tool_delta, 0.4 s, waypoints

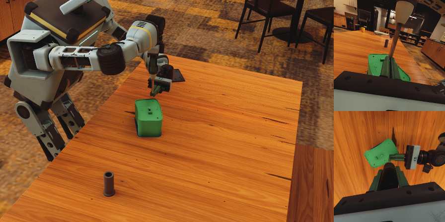R -11 863 1675, 1 100 0, 9 0 100, 34. L -7 1011 1685, -31 5 -95, -95 0 31, 3. Base. Camera 1923, 3 55 84, 100 -6 0

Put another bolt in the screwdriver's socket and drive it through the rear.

R500500500500500500467 L500500500500500500515
